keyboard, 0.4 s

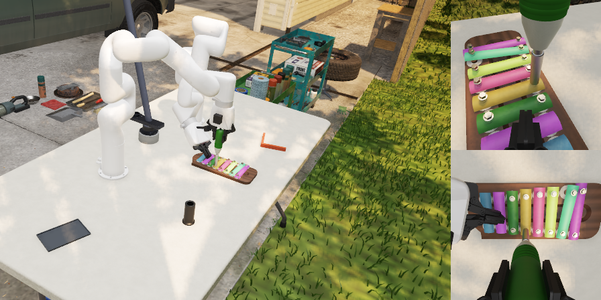R 79 830 1578, 1 100 1, 90 0 -43, 35. L 33 961 1641, 58 56 -59, -71 -1 -70, 0. Camera 1010, 6 49 87, 99 -12 0

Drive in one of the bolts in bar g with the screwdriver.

R> f3 x10
